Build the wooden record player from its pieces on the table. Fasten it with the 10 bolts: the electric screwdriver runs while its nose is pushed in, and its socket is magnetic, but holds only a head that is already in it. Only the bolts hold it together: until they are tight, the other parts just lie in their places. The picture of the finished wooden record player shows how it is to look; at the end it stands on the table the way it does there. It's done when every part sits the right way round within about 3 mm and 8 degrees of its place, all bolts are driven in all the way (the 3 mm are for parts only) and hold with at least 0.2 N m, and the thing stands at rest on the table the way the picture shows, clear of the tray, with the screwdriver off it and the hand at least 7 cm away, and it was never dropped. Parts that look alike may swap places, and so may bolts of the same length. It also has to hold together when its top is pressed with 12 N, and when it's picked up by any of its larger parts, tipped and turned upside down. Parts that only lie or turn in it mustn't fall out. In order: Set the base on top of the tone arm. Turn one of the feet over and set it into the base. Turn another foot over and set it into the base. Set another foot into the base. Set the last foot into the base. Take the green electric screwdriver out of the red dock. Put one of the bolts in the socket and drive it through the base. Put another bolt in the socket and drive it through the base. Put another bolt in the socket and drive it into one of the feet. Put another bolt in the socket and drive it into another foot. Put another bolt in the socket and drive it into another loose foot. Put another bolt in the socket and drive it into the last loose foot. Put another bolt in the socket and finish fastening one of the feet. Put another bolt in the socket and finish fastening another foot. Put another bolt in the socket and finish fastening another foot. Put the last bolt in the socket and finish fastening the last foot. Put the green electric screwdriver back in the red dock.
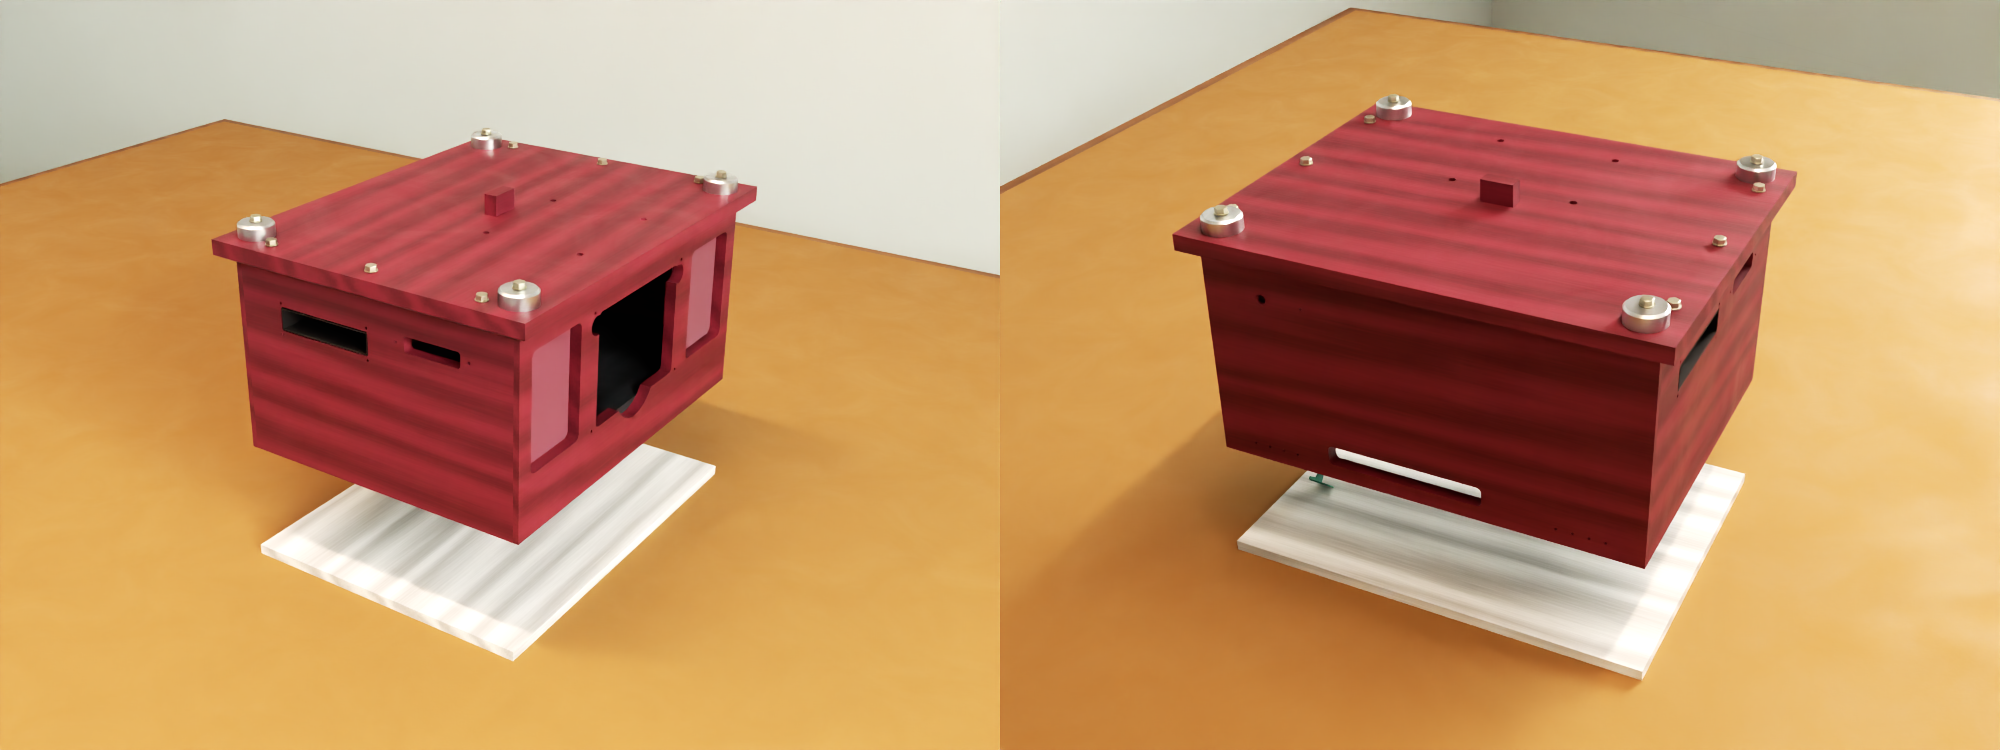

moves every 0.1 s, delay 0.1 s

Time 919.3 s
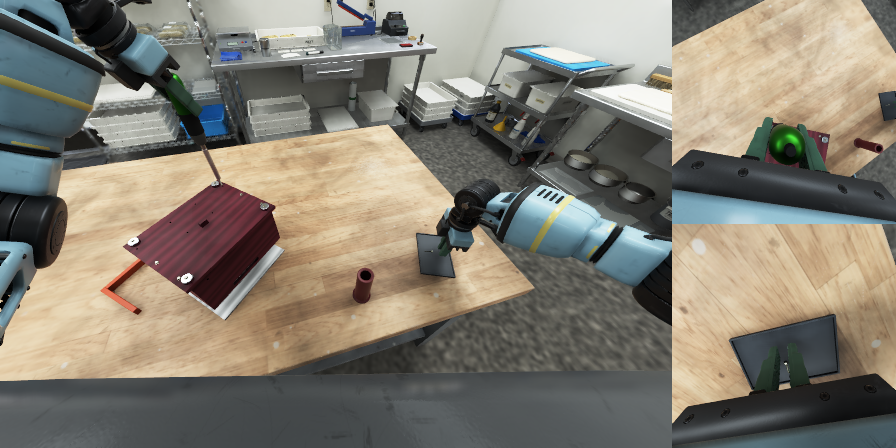C551 R575645344500600500485500401013e613570281 L422553369521590538588501452033e393556294

L500501499
L501501500
hold
L501501502
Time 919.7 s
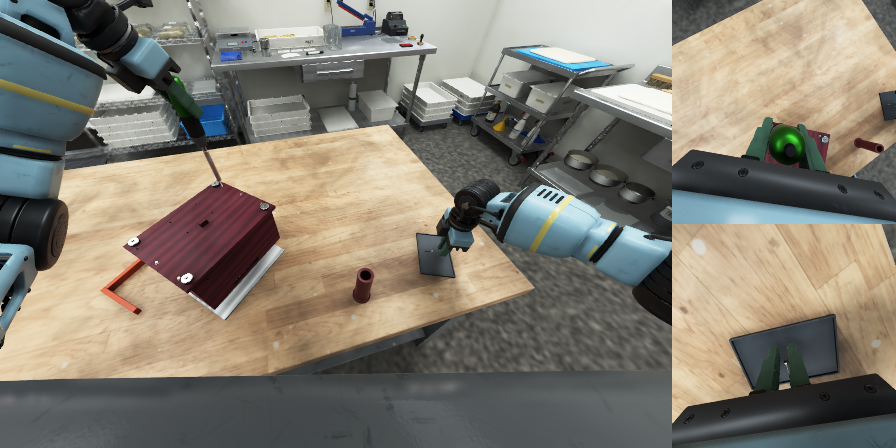C550 R575645344500600500485500401013e613570281 L423553368520590538588501452033e393557294

L500501502
L499500502
L498500501
L498499500
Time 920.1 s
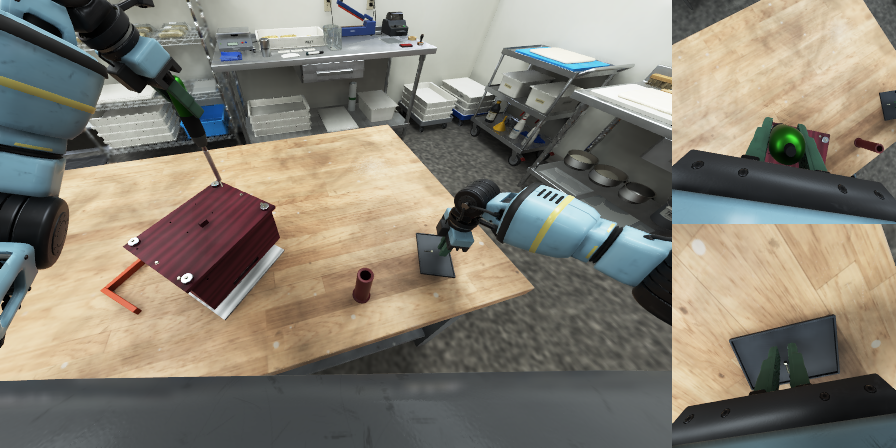C550 R575645344500600500485500401013e613570281 L422553369521590538588500452033e393556294

L498499499
L499499498
hold
L501499498
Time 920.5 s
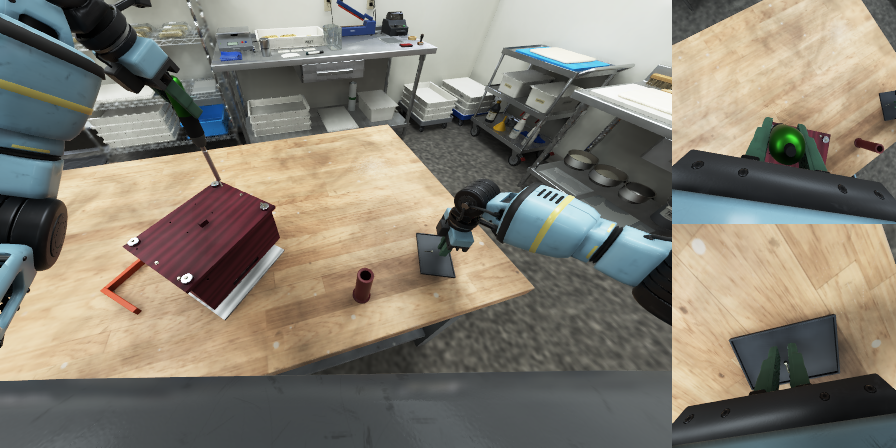C551 R575645344500600500485500401013e613570281 L422553368521590538588500452033e393557294

L502499499
L502499500
L501500501
hold
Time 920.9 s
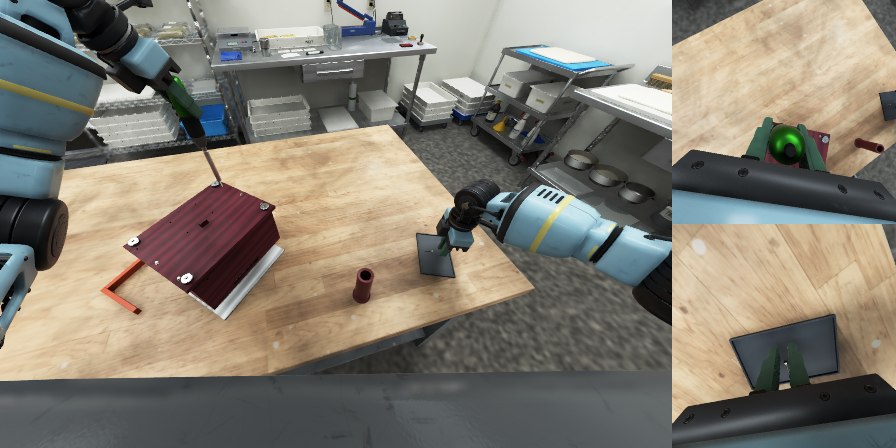C551 R575645344500600500485500401013e613570281 L422553368520590538588501452033e393557294

L500499501
L500499501
L499499500
L499500499
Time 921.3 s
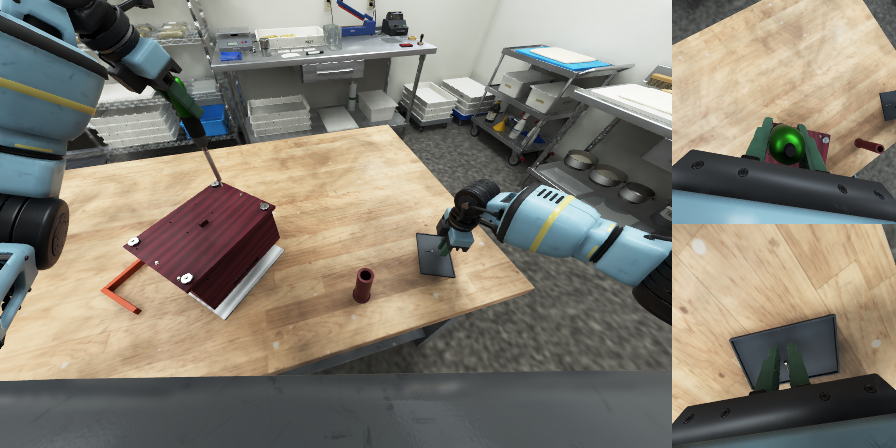C551 R575645344500600500485500401013e613570281 L422554369520590538588501452033e393556294

L499501499
L499501499
L500501499
L501501499
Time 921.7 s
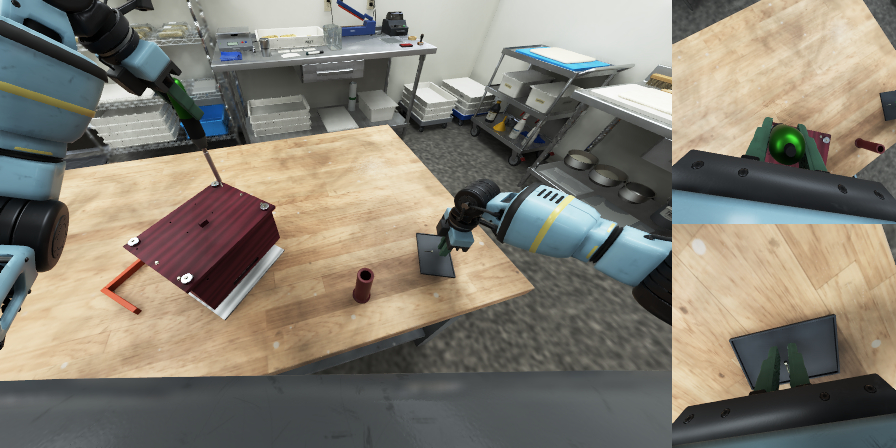C551 R575645344500600500485500401013e613570281 L422554369521590538588500452033e393557294

L501502499
L500501500
L500501500
L500501500
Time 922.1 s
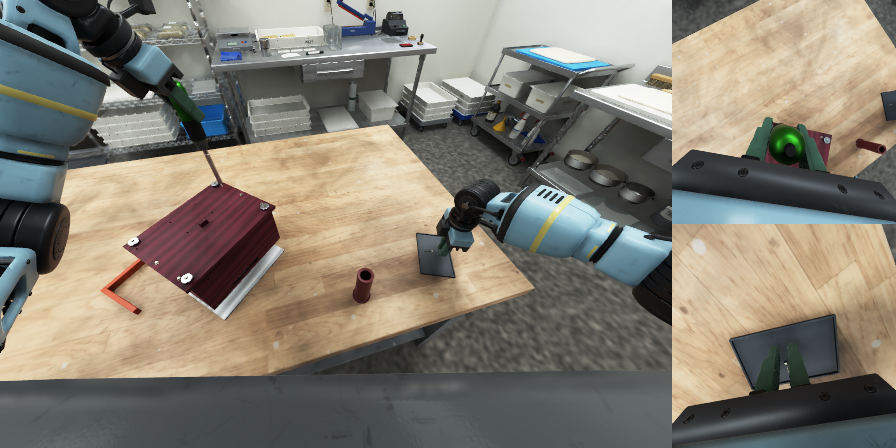C551 R575645344500600500485500401013e613570281 L422556369520590538588501452033e393558293

L500502500
L500502500
L500501499
L500501499
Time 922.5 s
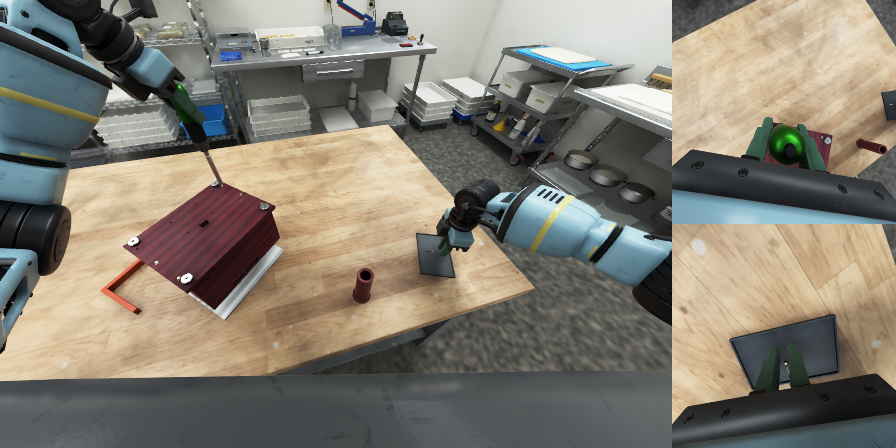C551 R575645344500600500485500401013e613570281 L422557369521590538588501452033e393559293

L500501499
L500502500
hold
hold
L500501500
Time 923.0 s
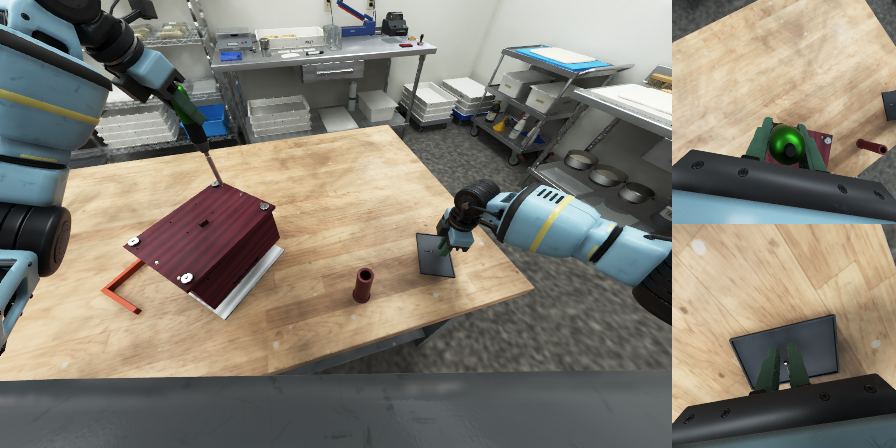C550 R575645344500600500485500401013e613570281 L422557369521590539588501452033e392559293

hold
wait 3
Le515511505
hold
hold
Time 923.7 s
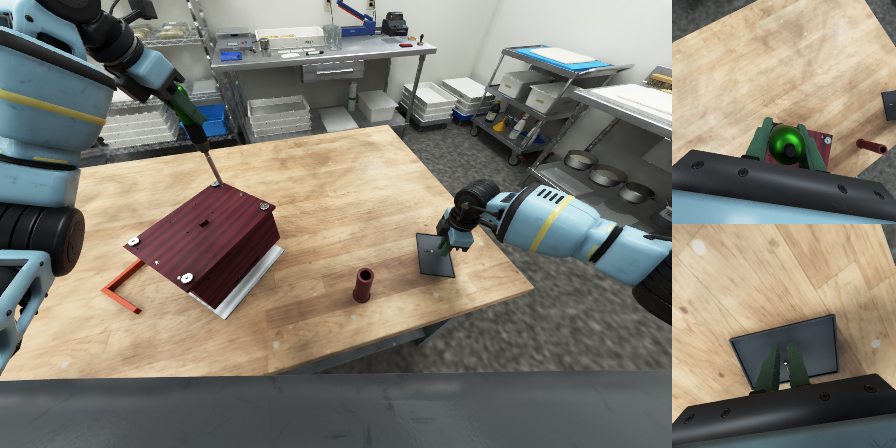C550 R575645345500600500485500401013e613571281 L422557369521590539587501451033e395561294

hold
L500501500
hold
hold
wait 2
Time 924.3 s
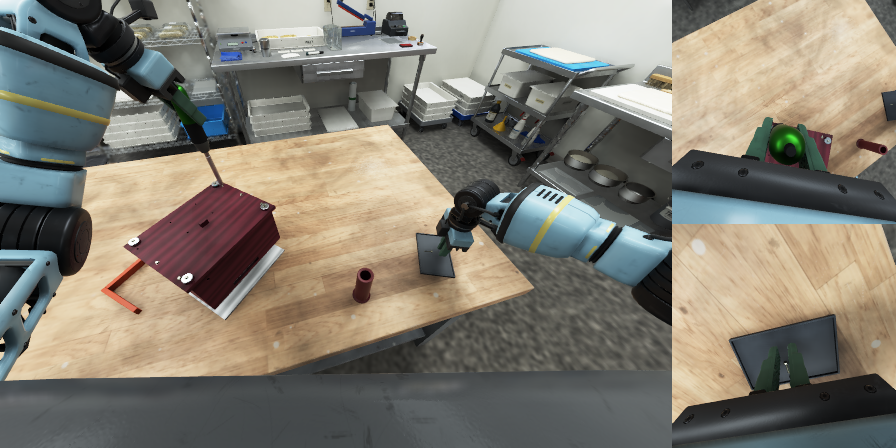C550 R575646344500600500485500401013e613571281 L422557369521590539588501452033e396562295

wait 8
L500502500
L501504500
L501504501
L500504501
L500504501
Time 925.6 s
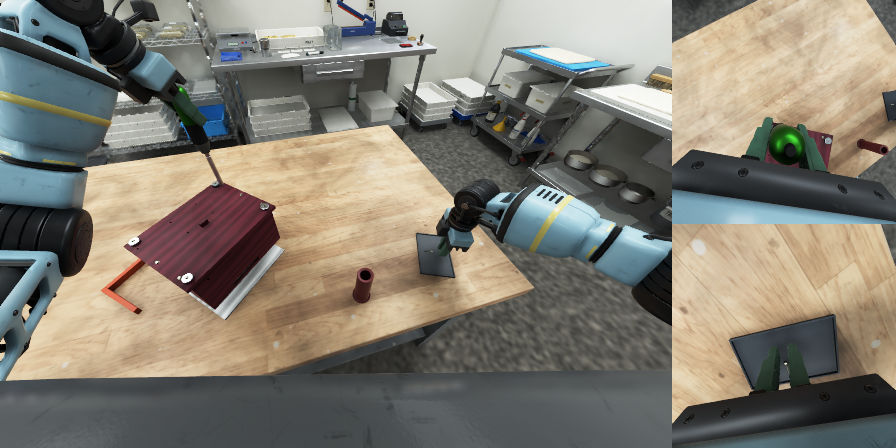C550 R575646345500600500485500401013e613571281 L422558369520590539588501452033e396562295

L500505500
hold
L500505501
L500505501
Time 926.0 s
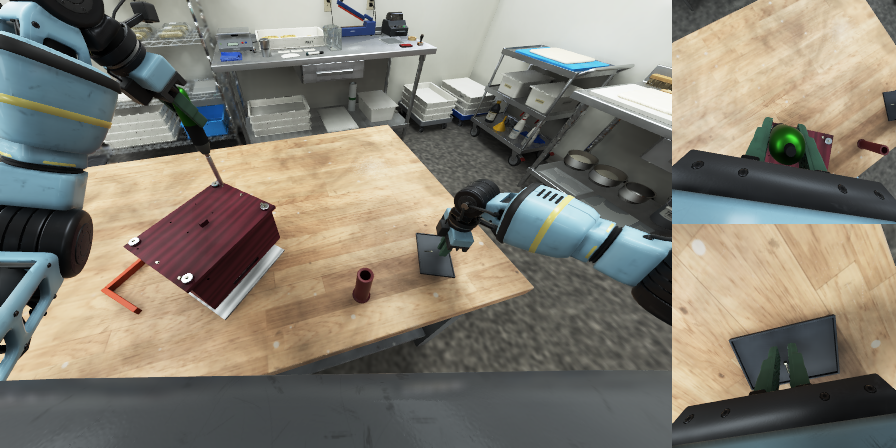C550 R575646345500600500485500401013e613571281 L422558369521590539588501452033e396563294

L501505501
L501505501
L500505501
L500506501
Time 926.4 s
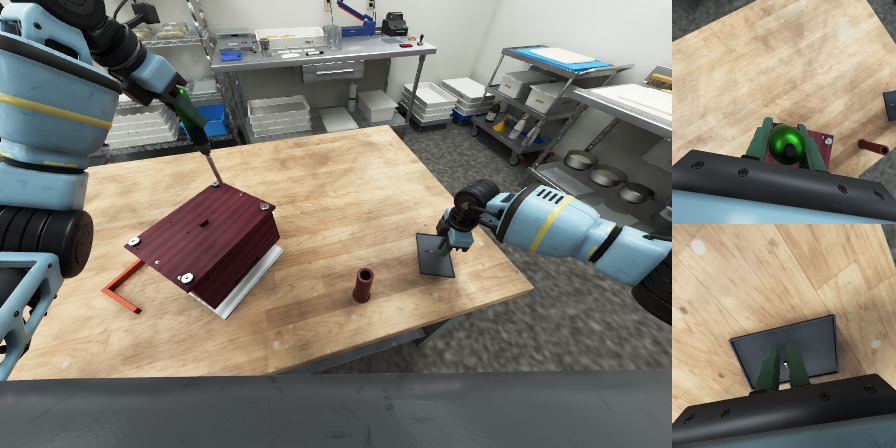C550 R575646345500600500485500401013e613571281 L422558369520590539588501452033e396563294

hold
hold
hold
hold
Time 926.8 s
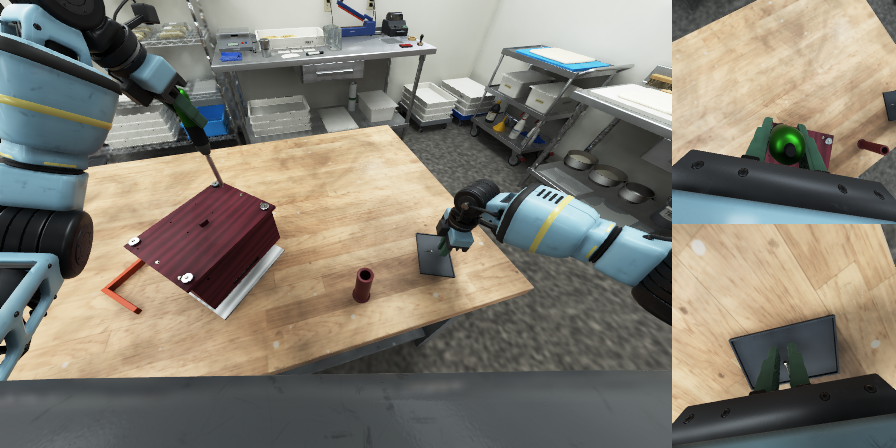C550 R575646345500600500485500401013e613571281 L422558369521590539588501452033e396563294

hold
hold
hold
hold
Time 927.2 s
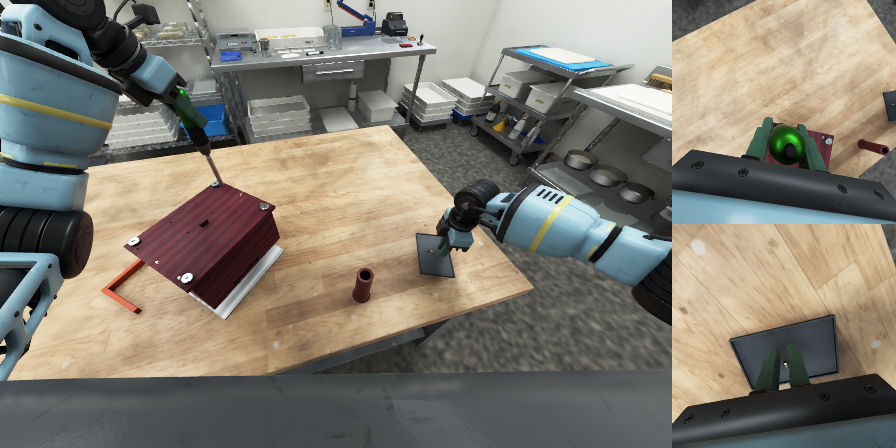C550 R575646345500600500485500401013e613571281 L422558369521590539588501452033e396563294

hold
hold
hold
hold
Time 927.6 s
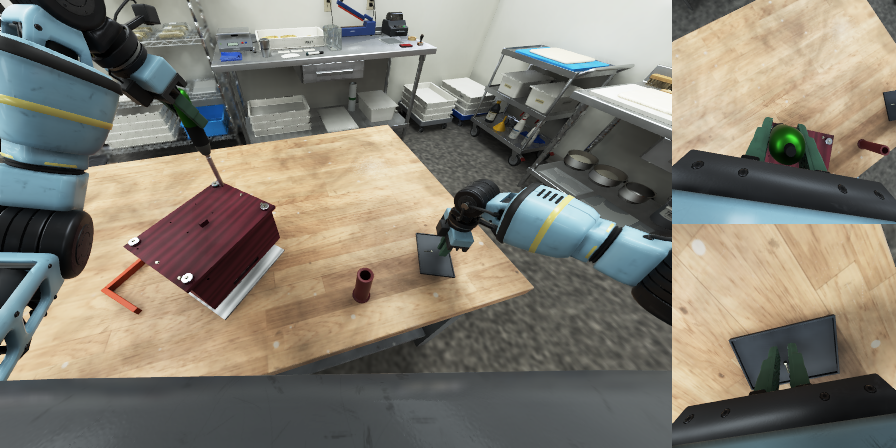C550 R575646345500600500485500401013e613571281 L422559369520590539588501452033e396563294

hold
hold
hold
hold
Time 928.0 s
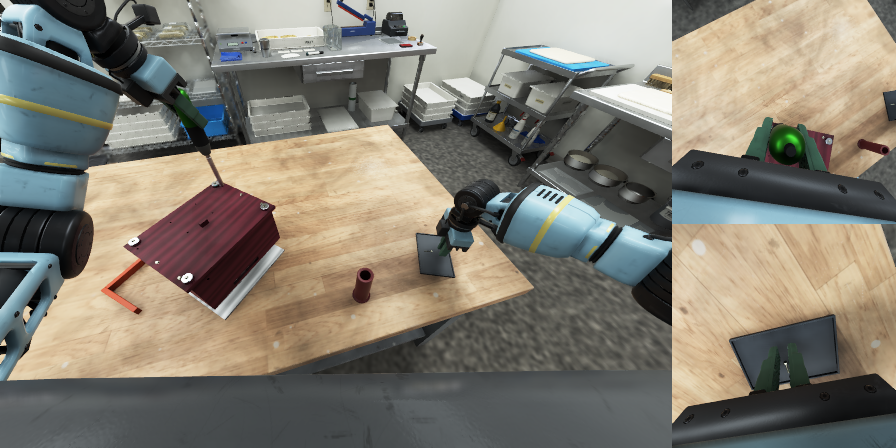C550 R575646345500600500485500401013e613571281 L422559369520590539588501452033e396563294

hold
hold
hold
hold
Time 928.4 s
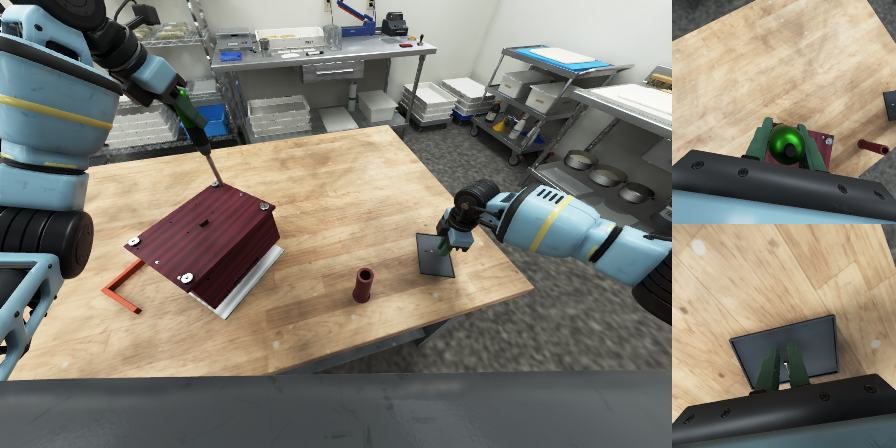C550 R575646345500600500485500401013e613571281 L422559369521590539588501452033e396563294

L500505501
hold
hold
hold
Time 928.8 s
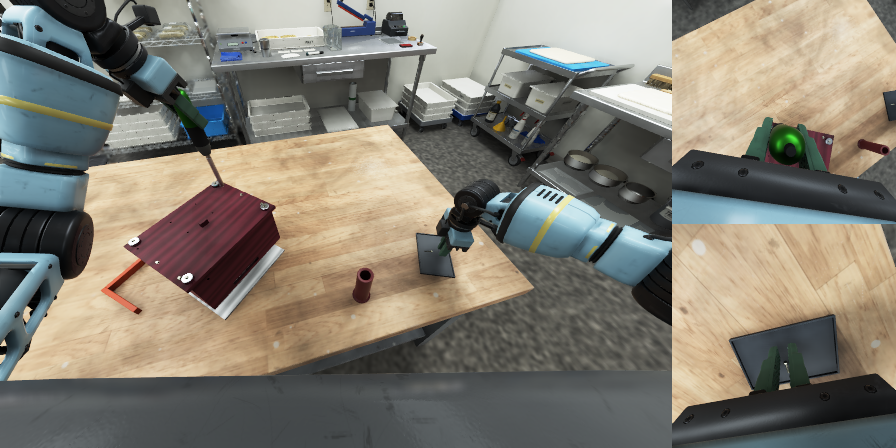C550 R575646345500600500485500401013e613571281 L422559369521590539588501452033e396563294

hold
hold
L501505501
hold
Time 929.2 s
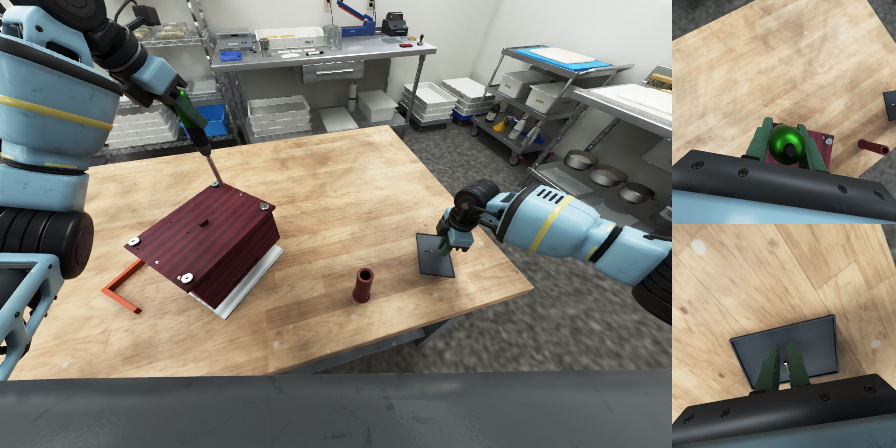C550 R575646345500600500485500401013e613571281 L422559369521590539588501452033e396563294

hold
hold
L500505501
hold
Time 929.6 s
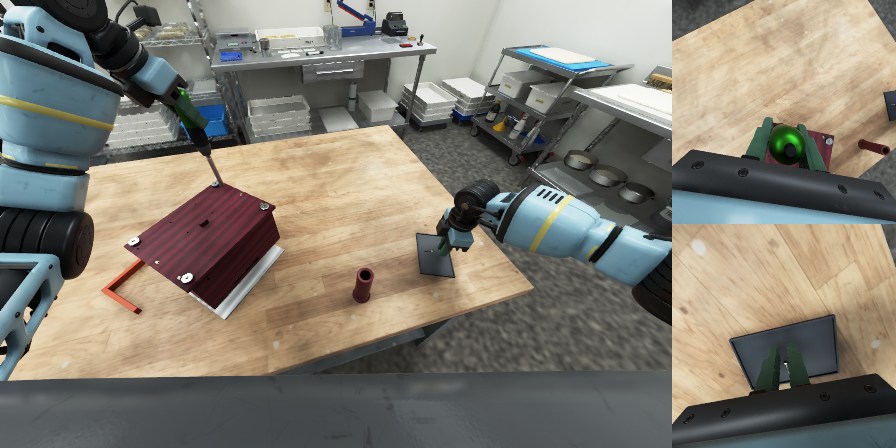C550 R575646345500600500485500401013e613571281 L422559369520590539588501452033e396563294

hold
hold
hold
L500505501
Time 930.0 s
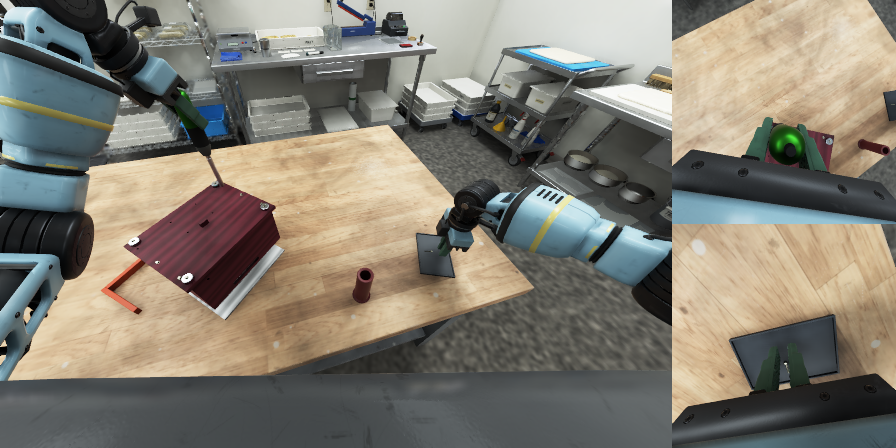C550 R575646345500600500485500401013e613571281 L422559369520590539588501452033e396563294

hold
hold
hold
L501505501
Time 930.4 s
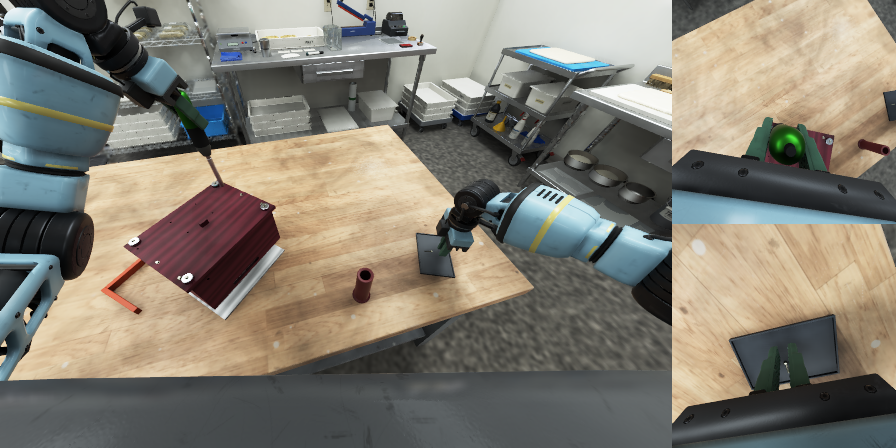C550 R575646345500600500485500401013e613571281 L422559369521590539588501452033e396564294

hold
hold
L500505501
hold
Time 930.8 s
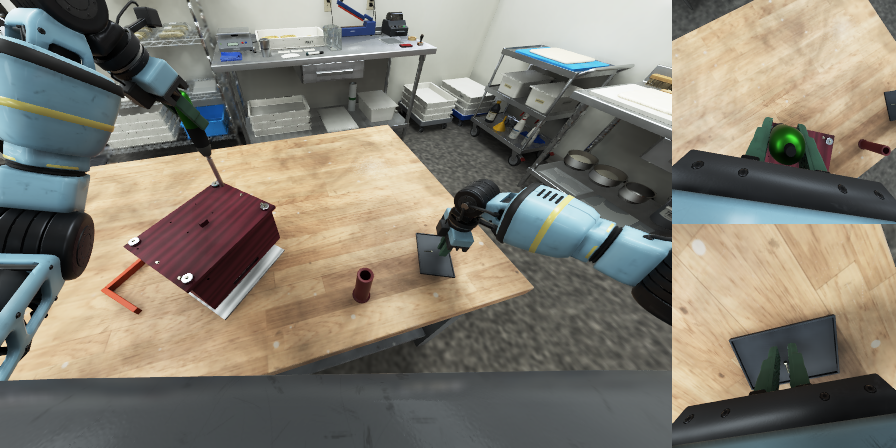C550 R575646345500600500485500401013e613571281 L422559369520590539588501452033e396564294

hold
hold
hold
L500505501
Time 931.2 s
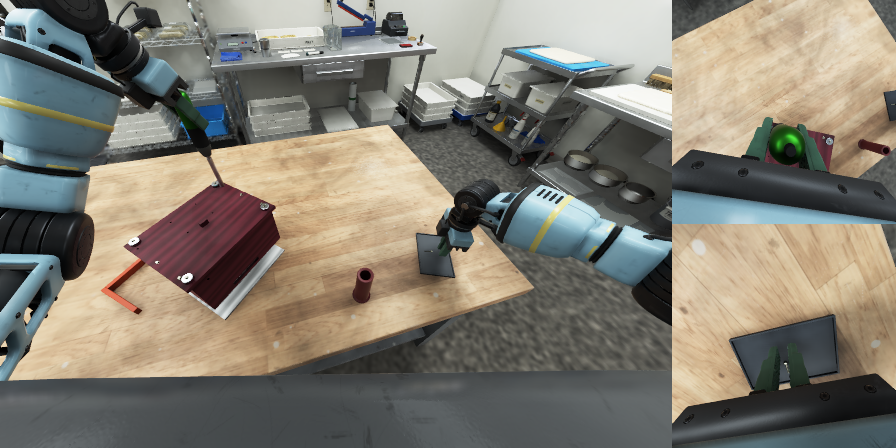C550 R575646345500600500485500401013e613571281 L422560369520590539588501452033e396564294

hold
hold
hold
hold
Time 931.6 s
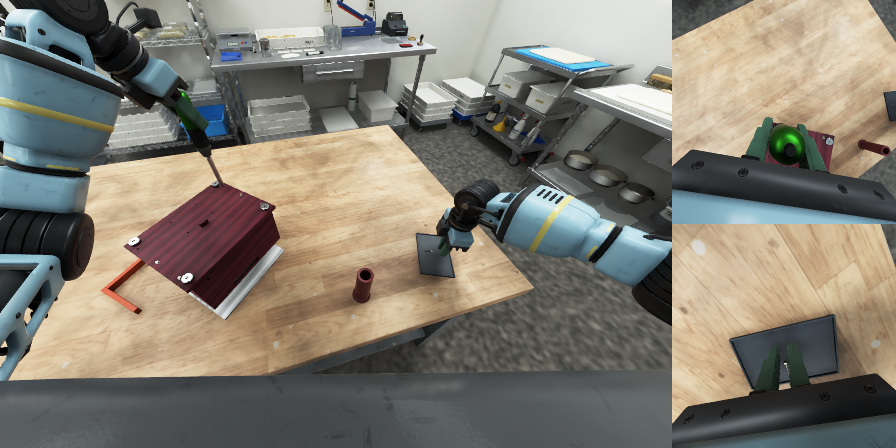C550 R575646345500600500485500401013e613571281 L422560369520590539588501452033e396564294

hold
hold
hold
hold
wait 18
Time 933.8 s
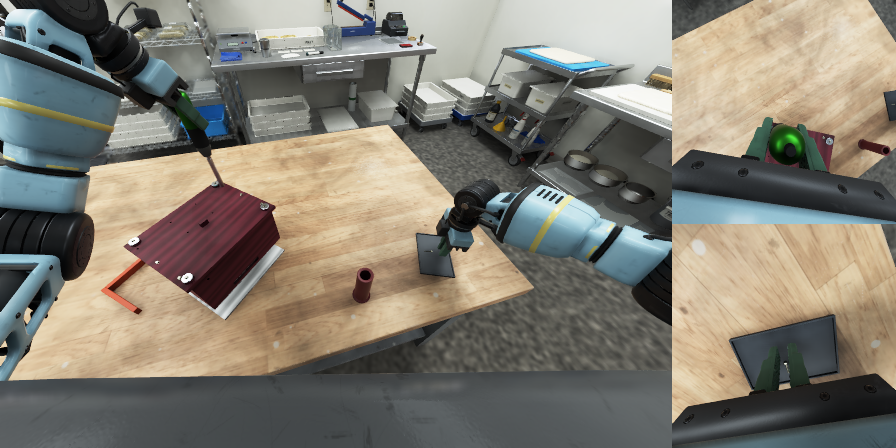C550 R575646345500600500485500401013e613571281 L422560369521590539588501452033e396564294

hold
hold
hold
hold
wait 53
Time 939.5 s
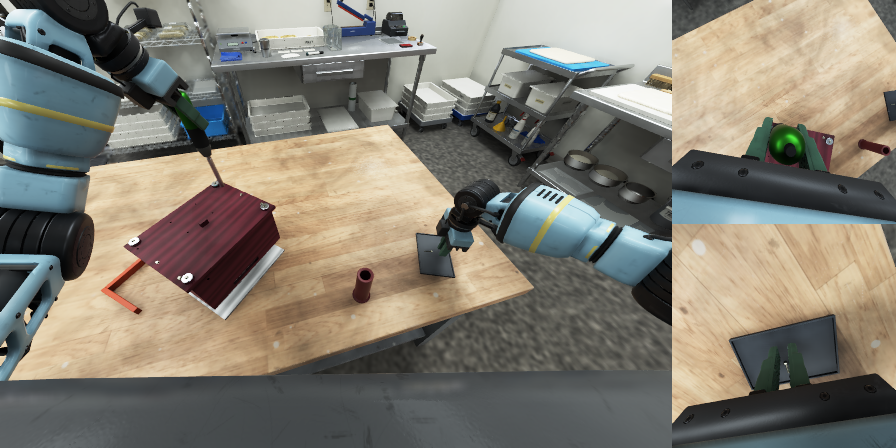C550 R575646345500600500485500401013e613571281 L422560369521590539588501452033e396564294

hold
hold
hold
hold
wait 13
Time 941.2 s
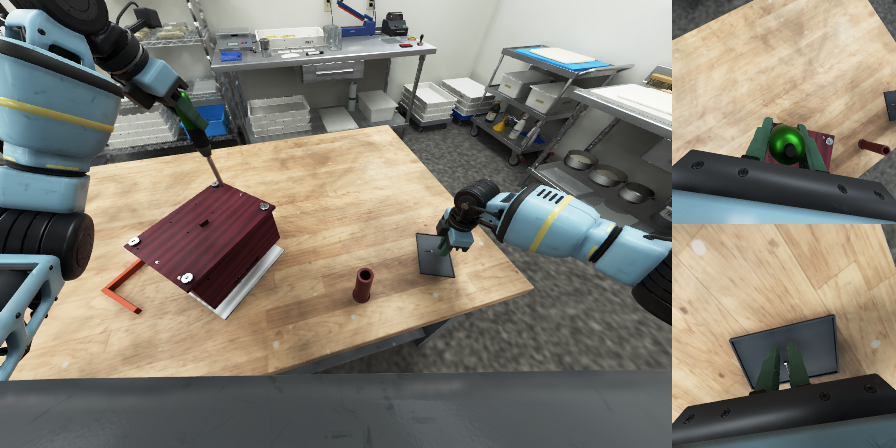C550 R575646345500600500485500401013e613571281 L422560369521590539588501452033e396564294

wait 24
R499500501
R495500502
R489499503 L500505501
R482499504500499500500
R480499504
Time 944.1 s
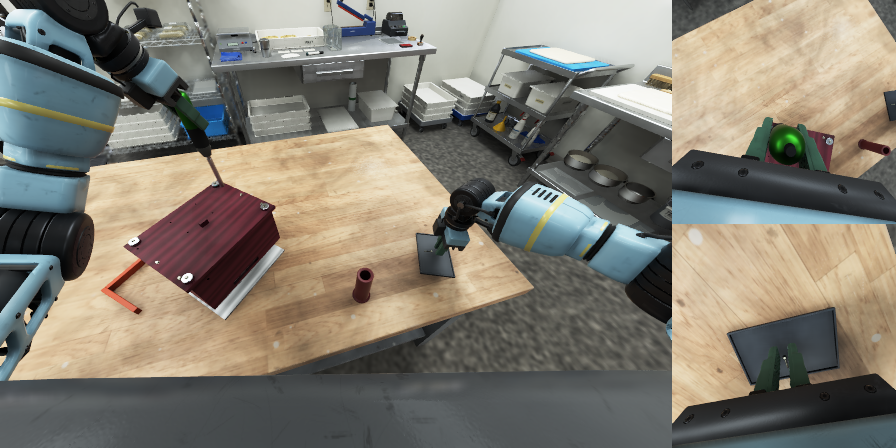C550 R572645345500600500485500401013e612571282 L422560369520590539588501452033e396564294

R483501504500499500500
R489501503501498500500
hold
R499501500500500500500
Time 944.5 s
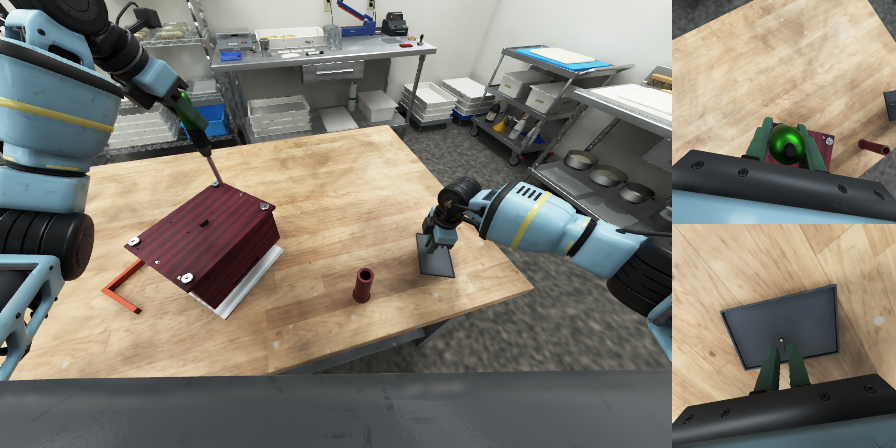C550 R565645347500600501488501401013e608572285 L422560369521590539588501452033e396564294

hold
hold
hold
hold
R500500501
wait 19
R500502501
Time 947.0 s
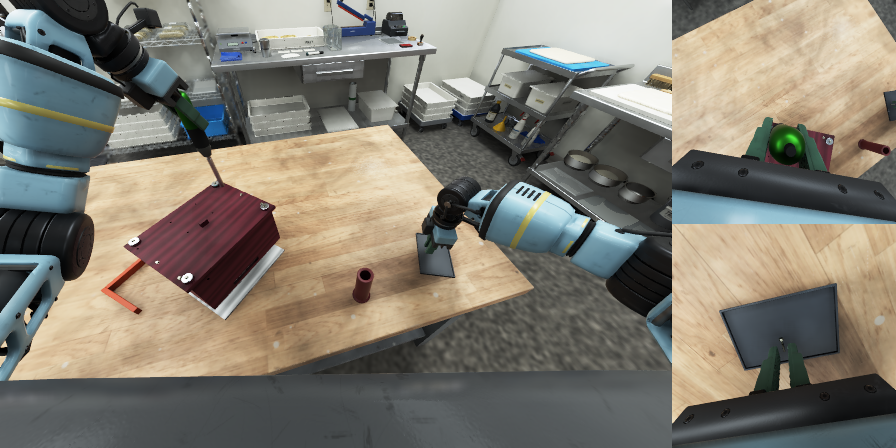C550 R565645347500600500487500401013e608572285 L422560369521590539588501452033e396564294

R500504501
R499506501
R499506501
R500506501
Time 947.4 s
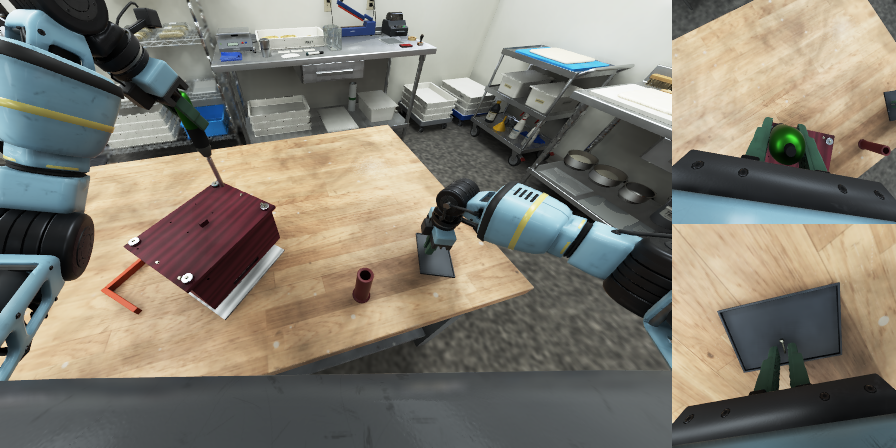C550 R565647347500600500487500401013e607572285 L422560369521590539588501452033e396564294

R500506501
R499506500
R499506500
R500500500
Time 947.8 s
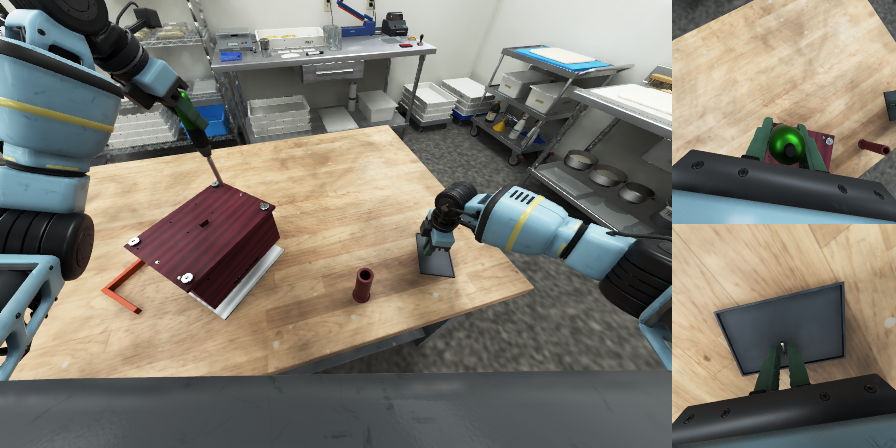C550 R565649347500600500487500401013e606574285 L422560369521590539588501452033e396564294

hold
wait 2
R499500501
hold
hold
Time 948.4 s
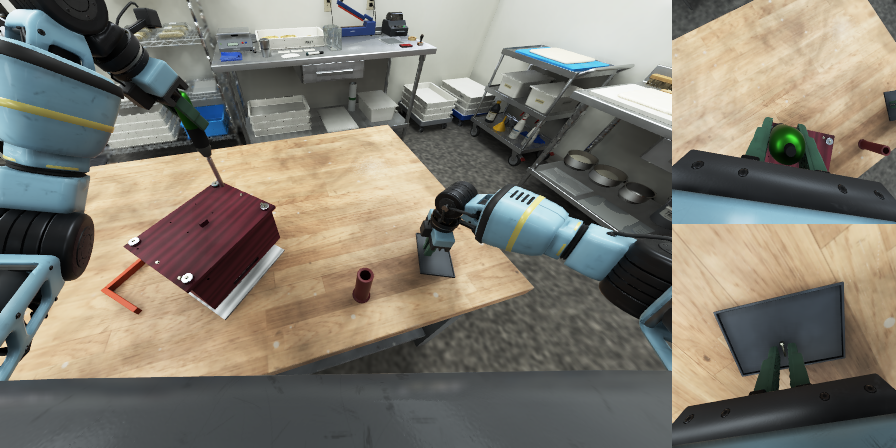C550 R565649347500600500487500401013e607573285 L422560369521590539588501452033e396564294

hold
hold
R500500500500500500494
hold
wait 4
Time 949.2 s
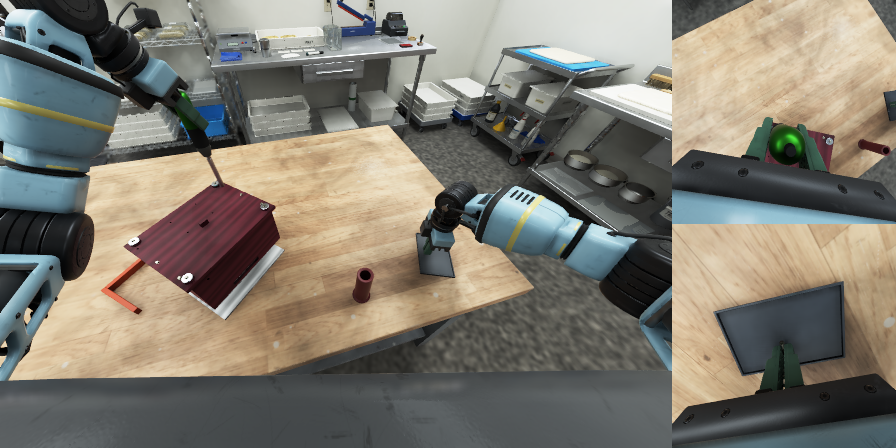C550 R565649347500600500487500401004e607573285 L422560369521590539588501452033e396564294

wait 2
R500500501
R502500501
R503500501
R503500501
R502501500
